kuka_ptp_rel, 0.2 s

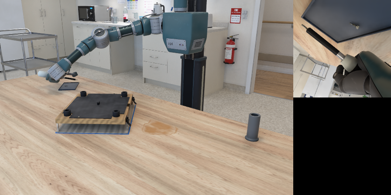R joints 79 35 -126 37 -125 95 138, 524 -578 88, -46 -83 32, 4 -38 -93, 0, tips 35 64 102, 20 38 67, 6 37 67, -10 33 63, -22 32 59. Torso joints 613. Base. Camera 1328 961 472, -68 -66 -32, -69 72 -1

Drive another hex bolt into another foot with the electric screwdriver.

PTP_REL {A1 5.23, A2 2.56, A3 0.77, A4 12.25, A5 -1.32, A6 1.12, A7 3.88}
